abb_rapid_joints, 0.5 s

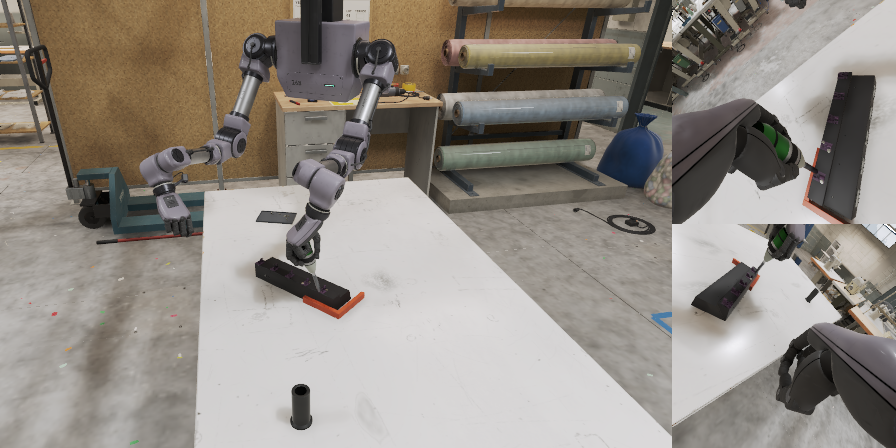R joints 28 6 74 38 -83 -60, 580 -230 143, 0 -1 -100, 50 86 -1, 0, tips 15 41 108, 21 50 109, 5 44 70, -11 41 62, -27 38 56. L joints 37 -5 65 15 -90 -53, 596 188 170, -16 21 -97, -51 82 26, 29, tips 15 -24 124, 22 -68 125, 5 -68 125, -12 -43 56, -28 -40 51. Torso joints 563. Base. Camera 1614 620 831, -84 -29 -45, -34 94 2
T_ROB_R: MoveAbsJ [28.0,6.3,73.7,37.5,-83.4,-59.9], vmax, fine, tool0;
T_ROB_R: g_MoveTo 0.0;
T_ROB_R: Set_thumb [15.0,41.4,108.1];
T_ROB_R: Set_index [21.1,49.8,109.1];
T_ROB_R: Set_middle [5.0,43.6,70.3];
T_ROB_R: Set_ring [-11.5,41.1,61.7];
T_ROB_R: Set_little [-27.2,38.1,56.3];
T_ROB_L: MoveAbsJ [37.3,-4.6,64.5,15.0,-90.2,-53.3], vmax, fine, tool0;
T_ROB_L: g_MoveTo 28.9;
T_ROB_L: Set_thumb [15.3,-24.1,124.2];
T_ROB_L: Set_index [22.4,-68.3,125.4];
T_ROB_L: Set_middle [5.0,-67.8,125.2];
T_ROB_L: Set_ring [-11.8,-42.9,55.8];
T_ROB_L: Set_little [-27.7,-40.1,50.6];
Set_torso [563.0];
Set_base [0.0,0.0,0.0];

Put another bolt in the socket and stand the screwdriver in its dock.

T_ROB_R: MoveAbsJ [28.0,6.3,73.7,37.6,-83.4,-59.9], vmax, fine, tool0;
T_ROB_R: g_MoveTo 0.6;
T_ROB_R: Set_thumb [15.4,42.1,107.9];
T_ROB_R: Set_index [21.2,49.0,108.6];
T_ROB_R: Set_middle [5.0,43.6,70.4];
T_ROB_R: Set_ring [-11.5,41.0,61.8];
T_ROB_R: Set_little [-27.2,38.0,56.4];
T_ROB_L: MoveAbsJ [42.9,-8.6,53.2,5.5,-88.4,-51.6], vmax, fine, tool0;
T_ROB_L: g_MoveTo 13.6;
T_ROB_L: Set_thumb [18.6,-54.7,113.7];
T_ROB_L: Set_index [22.4,-53.1,121.3];
T_ROB_L: Set_middle [4.0,-52.9,119.2];
T_ROB_L: Set_ring [-11.6,-43.0,55.7];
T_ROB_L: Set_little [-27.5,-40.2,50.5];
